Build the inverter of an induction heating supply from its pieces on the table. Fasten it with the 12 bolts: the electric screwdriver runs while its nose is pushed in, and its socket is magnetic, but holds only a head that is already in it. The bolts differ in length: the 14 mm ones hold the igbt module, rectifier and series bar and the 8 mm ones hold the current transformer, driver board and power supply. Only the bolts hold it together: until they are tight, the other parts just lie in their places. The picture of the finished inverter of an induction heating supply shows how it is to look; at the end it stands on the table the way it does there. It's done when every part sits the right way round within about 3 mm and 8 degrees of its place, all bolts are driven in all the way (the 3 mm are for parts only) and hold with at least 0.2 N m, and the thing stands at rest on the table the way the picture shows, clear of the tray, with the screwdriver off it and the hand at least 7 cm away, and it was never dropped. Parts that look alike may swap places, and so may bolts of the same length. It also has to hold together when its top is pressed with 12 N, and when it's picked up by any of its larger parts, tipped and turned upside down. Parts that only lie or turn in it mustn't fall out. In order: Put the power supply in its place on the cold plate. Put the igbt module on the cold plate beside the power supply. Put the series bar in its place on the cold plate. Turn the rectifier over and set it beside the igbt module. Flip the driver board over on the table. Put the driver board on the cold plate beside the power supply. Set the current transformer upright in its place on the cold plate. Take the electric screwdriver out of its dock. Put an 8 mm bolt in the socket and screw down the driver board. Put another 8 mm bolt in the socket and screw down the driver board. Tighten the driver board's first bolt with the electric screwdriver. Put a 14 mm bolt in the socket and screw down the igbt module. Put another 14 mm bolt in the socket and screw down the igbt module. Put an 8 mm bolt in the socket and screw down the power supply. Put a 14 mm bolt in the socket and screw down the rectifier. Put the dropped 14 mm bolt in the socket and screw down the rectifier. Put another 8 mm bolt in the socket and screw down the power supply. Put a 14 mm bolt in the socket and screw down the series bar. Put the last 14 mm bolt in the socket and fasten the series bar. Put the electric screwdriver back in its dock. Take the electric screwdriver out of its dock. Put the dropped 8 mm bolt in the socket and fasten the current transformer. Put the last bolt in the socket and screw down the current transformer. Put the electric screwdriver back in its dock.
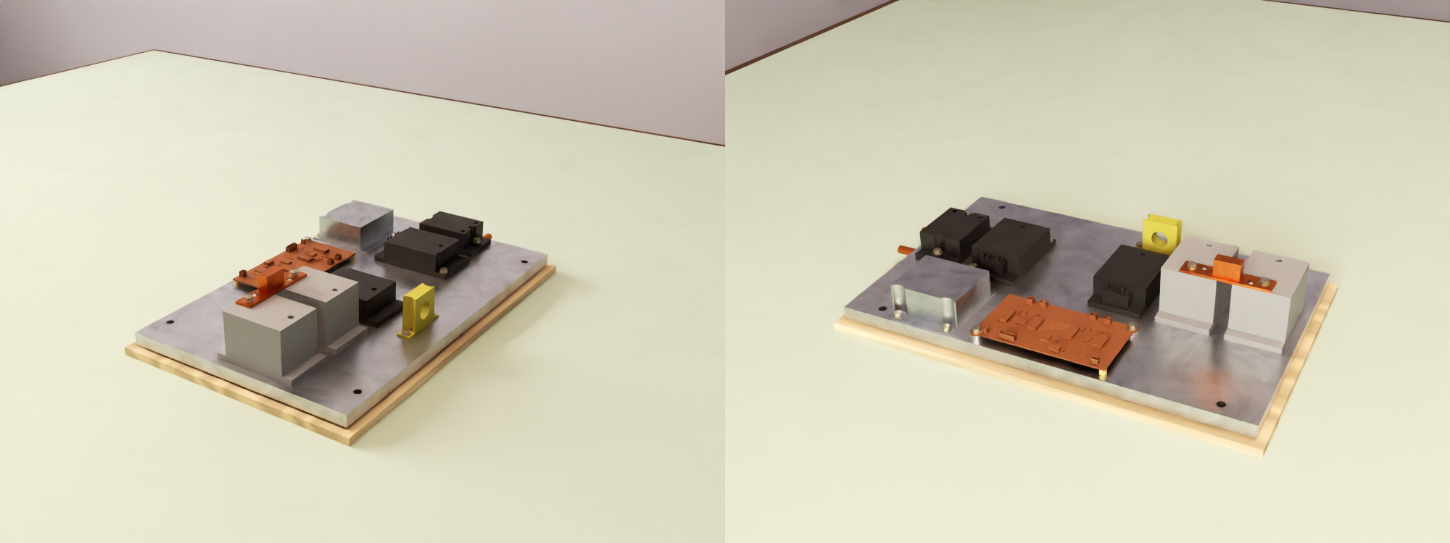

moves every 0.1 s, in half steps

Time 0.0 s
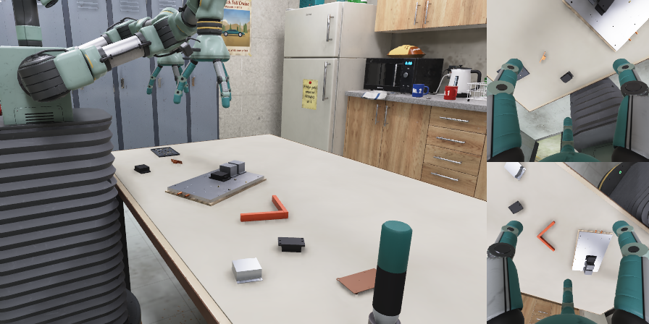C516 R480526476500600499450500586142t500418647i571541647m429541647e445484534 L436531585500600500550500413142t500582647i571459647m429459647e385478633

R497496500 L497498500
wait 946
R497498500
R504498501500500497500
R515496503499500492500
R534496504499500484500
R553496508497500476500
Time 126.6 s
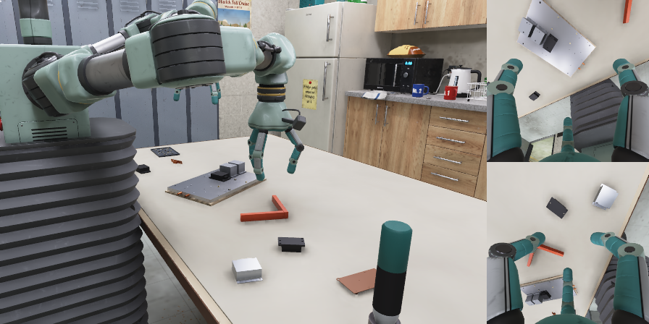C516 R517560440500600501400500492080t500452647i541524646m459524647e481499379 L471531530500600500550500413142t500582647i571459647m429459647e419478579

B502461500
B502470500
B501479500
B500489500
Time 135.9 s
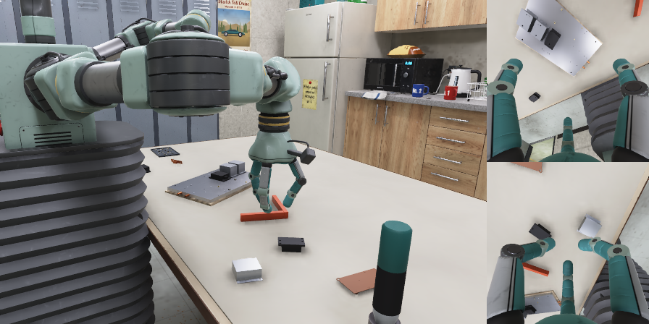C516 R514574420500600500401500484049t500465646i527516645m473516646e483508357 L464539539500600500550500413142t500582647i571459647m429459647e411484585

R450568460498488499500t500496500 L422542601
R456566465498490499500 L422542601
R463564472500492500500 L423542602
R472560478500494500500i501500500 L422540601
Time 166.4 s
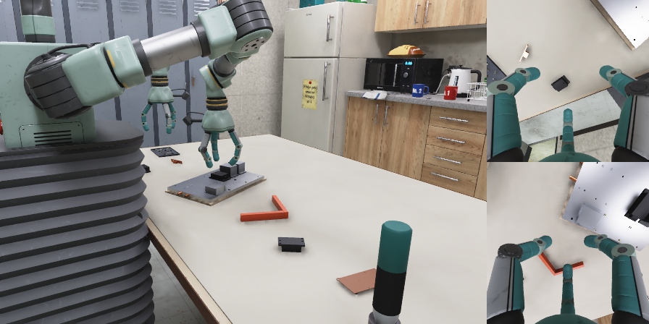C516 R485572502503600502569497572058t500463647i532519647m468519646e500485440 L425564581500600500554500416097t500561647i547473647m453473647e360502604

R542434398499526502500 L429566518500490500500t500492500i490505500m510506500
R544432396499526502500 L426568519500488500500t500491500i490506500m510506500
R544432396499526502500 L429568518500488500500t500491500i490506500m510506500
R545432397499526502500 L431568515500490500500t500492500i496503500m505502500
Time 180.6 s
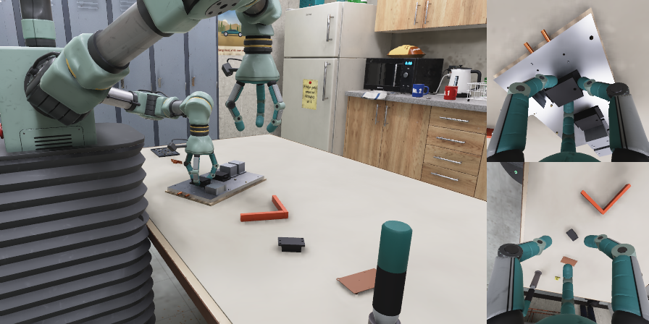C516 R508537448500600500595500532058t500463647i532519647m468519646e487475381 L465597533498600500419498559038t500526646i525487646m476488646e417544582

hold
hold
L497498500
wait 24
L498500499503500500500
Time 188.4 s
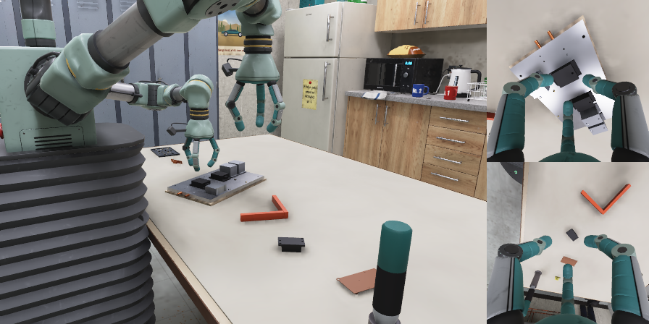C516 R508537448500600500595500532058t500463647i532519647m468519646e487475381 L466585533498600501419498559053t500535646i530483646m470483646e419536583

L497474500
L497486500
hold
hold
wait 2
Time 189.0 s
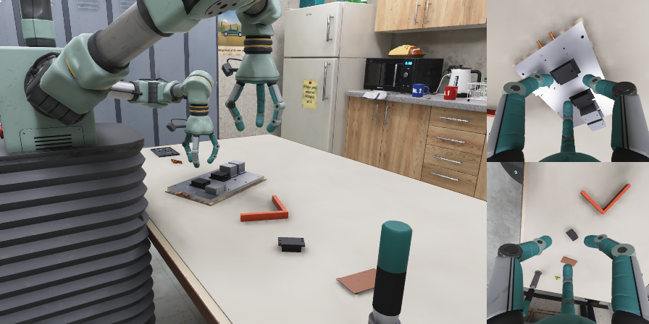C516 R508537448500600500595500532058t500463647i532519647m468519646e487475381 L465581533498600501419498559053t500535646i530483646m470483646e419533583

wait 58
Lt500498500i498501500m502501500
L495498504500506500500t500489500i491505500m509505500
L493498507500514500500t500488500i490506500m510506500
L490498515500526500500t500498499i497501499m503501499
L487498522498540499500t500489496i485508494m515508494
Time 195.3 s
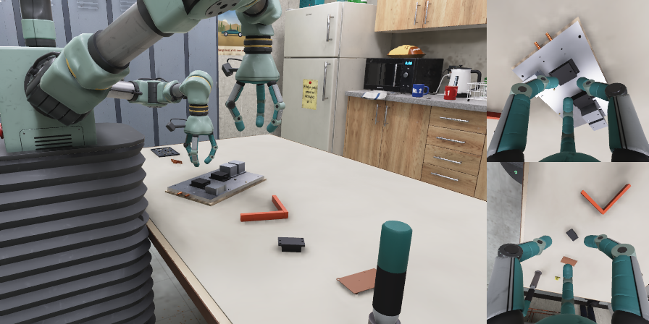C516 R508537448500600500595500532058t500463647i532519647m468519646e487475381 L465582534498600501423497564034t500525646i522488646m478487646e419533584

L481500533498556499500t500478490i473515484m527515484
L476502544497572500500t500469483i464521473m536521473
L472502551499584502500t500478488i475515481m525515481
L469502554499592502500t500514507i513490509m487491509
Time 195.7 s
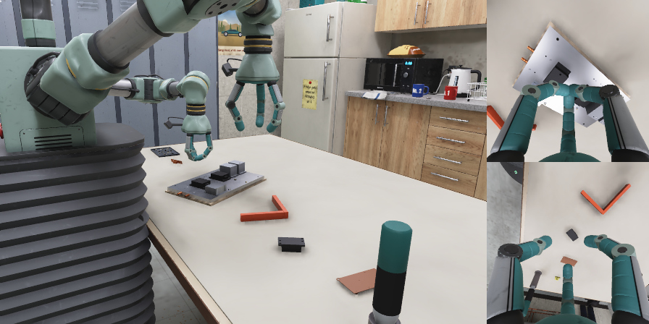C516 R508537448500600500595500532058t500463647i532519647m468519646e487475381 L462582540498600501450498586000t500508639i505499637m495499637e413530589

L469502554498596499500
L471502555497598500500m487491508
L469502554497598500500t500504501i507496503
L469502554497598500500
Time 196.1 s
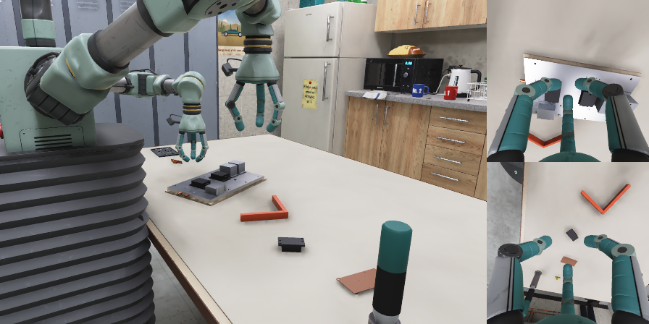C516 R508537448500600500595500532058t500463647i532519647m468519646e487475381 L457583549498600501500499600026t500522646i518489646m482490646e405525594

L469502554498598499500
L471502555498598499500
L469502554500598500500t500501501
L469500554500598500500
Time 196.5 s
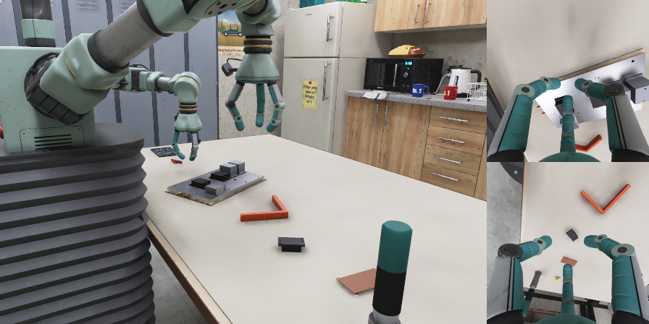C516 R508537448500600500595500532058t500463647i532519647m468519646e487475381 L454583556499600500546500589027t500521646i519489646m481489647e397521598

L469502554500598500500
L471502555499598502500
L471502555499598502500
L470502557497598500500
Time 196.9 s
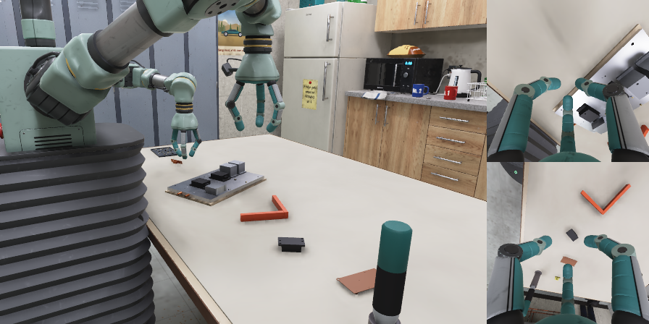C516 R508537449500600500595500532058t500463647i532519647m468519646e487475381 L449584565499600501585501553027t500522647i519489646m481489647e389517601

L471502555498598499500
L471502555498598499500
L471502555500598500500
L471502555500598500500
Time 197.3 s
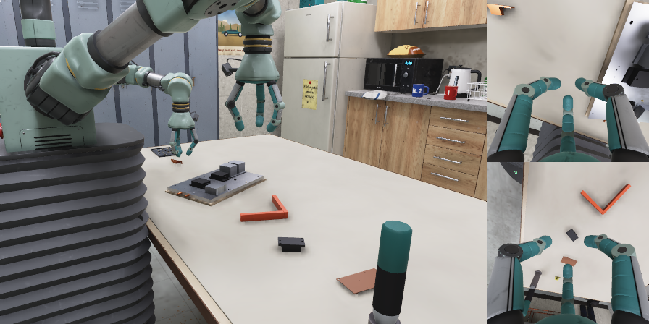C516 R508537449500600500595500532058t500463647i532519647m468519646e487475381 L444585575499600500600501495027t500522647i519489646m481489647e381514603

L471502555500598500500
L471502555498598499500
L471502555498598499500
L469502554500598500500
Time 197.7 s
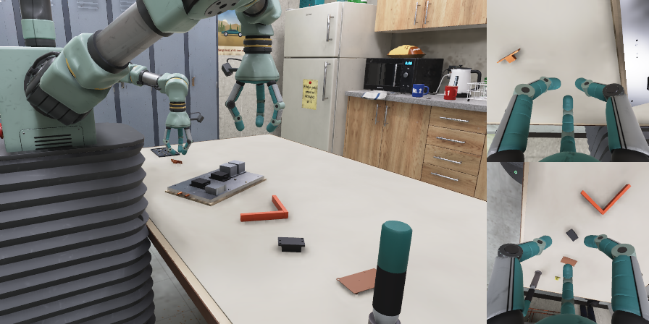C516 R508537449500600500595500532058t500463647i532519647m468519646e487475381 L440586583499600500587501451027t500522647i519489646m481489647e374512604

L469502554500598500500
L469502554500598500500
L471502555500598500500
L471502555500600500500
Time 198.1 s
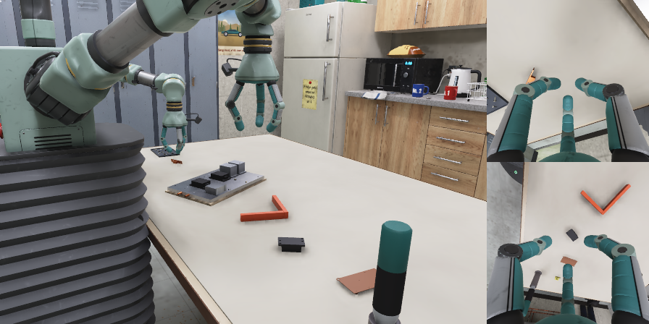C516 R508537449500600500595500532058t500463647i532519647m468519646e487475381 L436586592499600500550500413027t500522647i519489646m481489647e368510605

L471502555500600500500
L471502555500598500500
L470504553500596500500
L472506551500592500500
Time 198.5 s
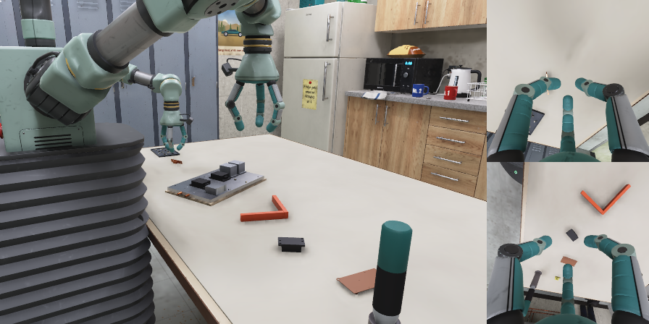C516 R508537449500600500595500532058t500463647i532519647m468519646e487475381 L432587601499600500498500400027t500522647i519489646m481489647e363510605

L476512544500584500500
L480520539500570500500
L485530528500554500500e500504500
L488538521500538500500
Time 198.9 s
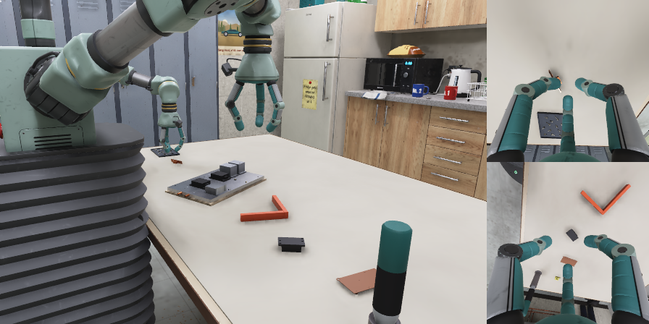C516 R508537449500600500595500532058t500463647i532519647m468519646e487475381 L428590609499600500452500412027t500522647i519489646m481489647e360510605

L494542513500524500500
L498540506
L499534502
L498526499
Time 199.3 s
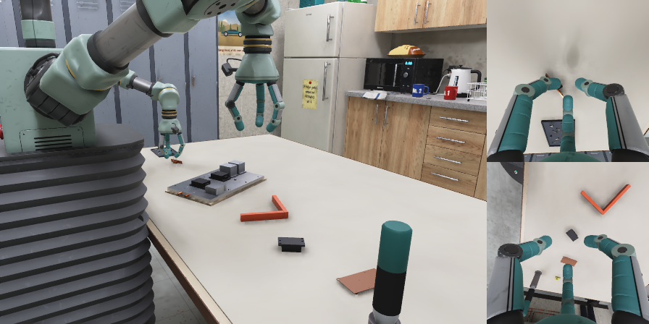C516 R508537449500600500595500532058t500463647i532519647m468519646e487475381 L427597610499600500443499418027t500522647i519489646m481489647e362512605

L498514499
hold
hold
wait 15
L500502500
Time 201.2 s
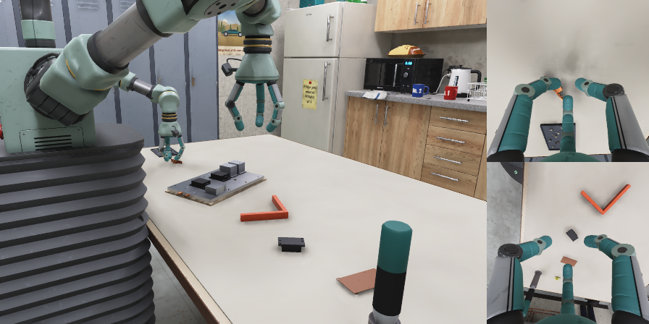C516 R508537449500600500595500532058t500463647i532519647m468519646e487475381 L427599610499600500443499418027t500522647i519489646m481489647e362513605

L500506500
L500512500
L500516500
L502516504
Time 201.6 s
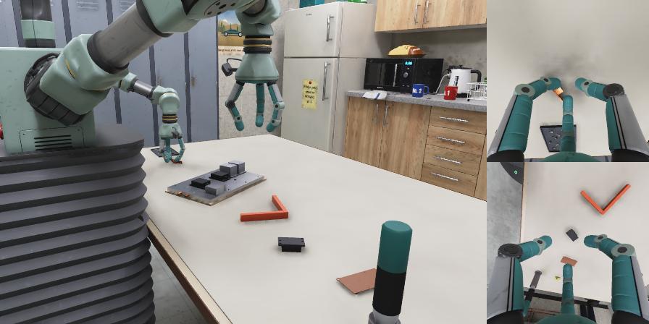C516 R508537449500600500595500532058t500463647i532519647m468519646e487475381 L427601611499600500443500418027t500522647i519489646m481489647e363514605

L504510505
L506504509
L506500509
L508498510
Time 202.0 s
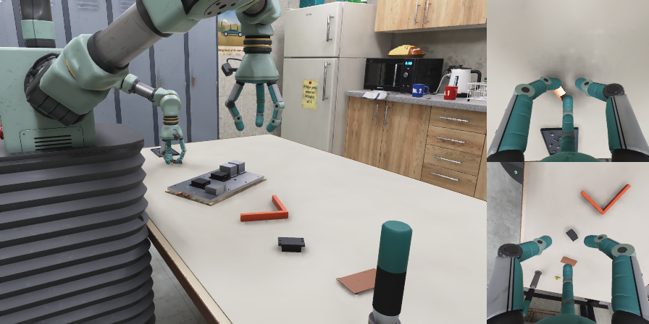C516 R508537449500600500595500532058t500463647i532519647m468519646e487475381 L428603612499600500443499418027t500522647i519489646m481489647e364515605

L508498510
L508498510
L506498509
L504498508
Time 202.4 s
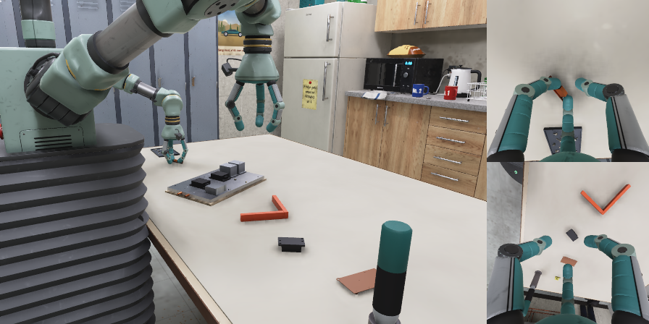C516 R508537449500600500595500532058t500463647i532519647m468519646e487475381 L430603614499600500443499418027t500522647i519489646m481489647e366515605

L503496507
hold
hold
hold
hold
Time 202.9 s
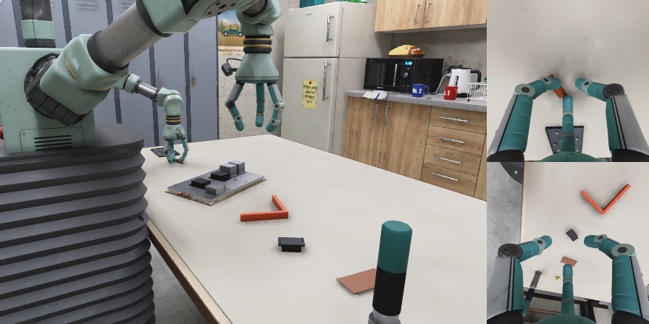C516 R508537449500600500595500532058t500463647i532519647m468519646e487475381 L430603615499600500443499418027t500522647i519489646m481489647e366515605

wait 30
L498494499
L500488500501498498500
L500482500501494498500
L502478501500488500500t500496500i497502500m503502500
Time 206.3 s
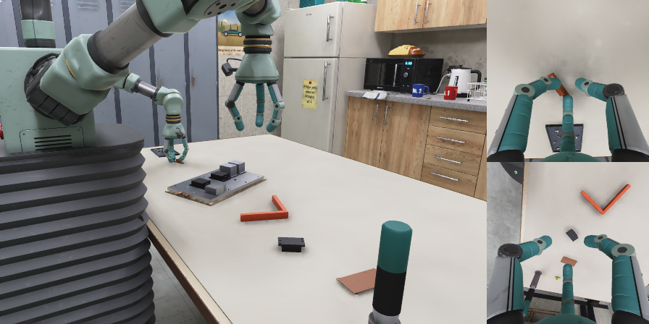C516 R508537449500600500595500532058t500463647i532519647m468519646e487475381 L430602615500600500444500417027t500522647i519489646m481489647e366515605

L502476504500476500500t500491496i490506495m511506495
L504474505500466500500t500481491i477513486m524514486
L506478509500454500500t500475486i470517478m530517477
L506482512501446498500t500485492i481511487m519511487
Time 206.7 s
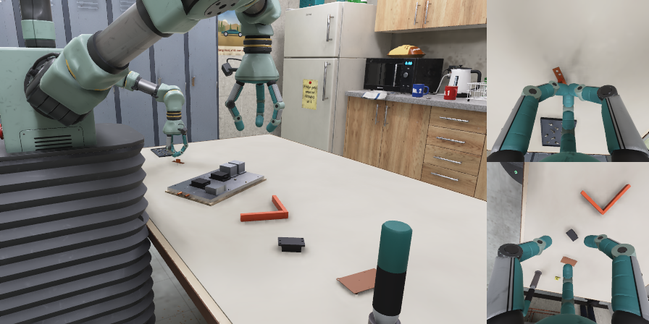C516 R508537449500600500595500532058t500463647i532519647m468519646e487475381 L431598616500600500461500408000t500508641i505498639m495498640e366514605

L506490512501444498500t500510505i510493507m490493506
L505494511500448500500
L504496508500460500500
L504496505500472500500m495497503
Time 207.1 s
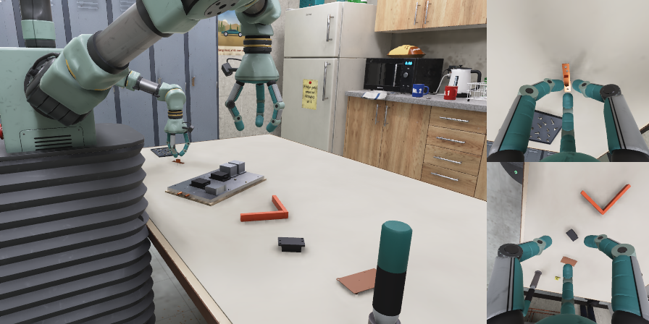C516 R508537449500600500595500532058t500463647i532519647m468519646e487475381 L432598618500600500487500401018t500517646i515492646m486492646e366514605

L502496501501484498500t500501501
hold
hold
hold
hold
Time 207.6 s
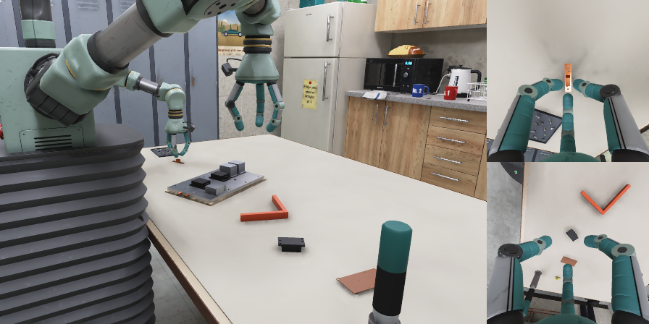C516 R508537449500600500595500532058t500463647i532519647m468519646e487475381 L432598619500600500492500400020t500518647i515491646m485491647e366514605

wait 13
L498500499
L498504499
L498510499499500502500
L500516497
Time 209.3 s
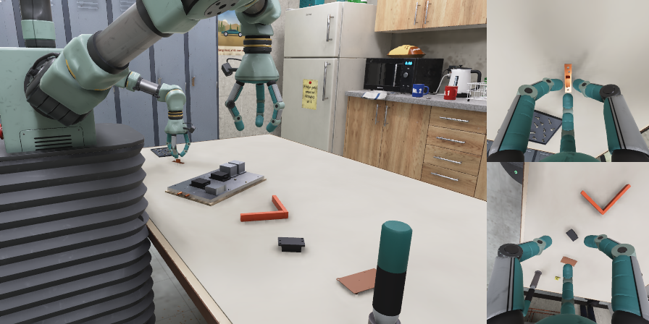C516 R508537449500600500595500532058t500463647i532519647m468519646e487475381 L432598619500600500492500400020t500518647i515491646m485491647e367515605

L500520497
L500522497499500502500
L498518499
L498516499
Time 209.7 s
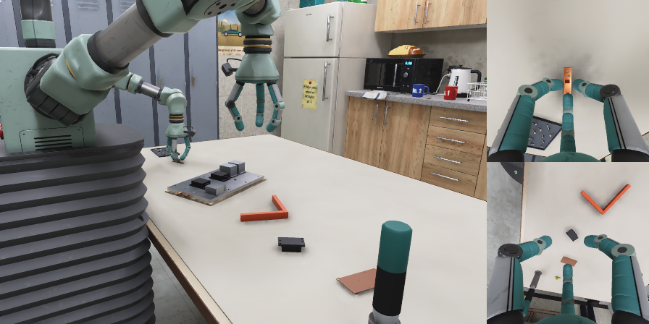C516 R508537449500600500595500532058t500463647i532519647m468519646e487475381 L432602618499600499492499400020t500518647i515491646m485491647e368516605

hold
L498504499
hold
Lt500495500i496502500m505503500
hold
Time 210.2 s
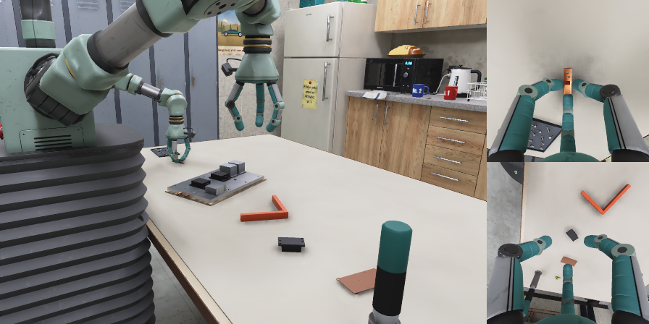C516 R508537449500600500595500532058t500463647i532519647m468519646e487475381 L432603619499600499492499400019t500518647i515491646m485491647e369517605

Lt500495500i496502500m505503500
Lt500495500i496503500m501500500
Lt500495500i496503500m500500499
Lt500499500i499501500m503501499
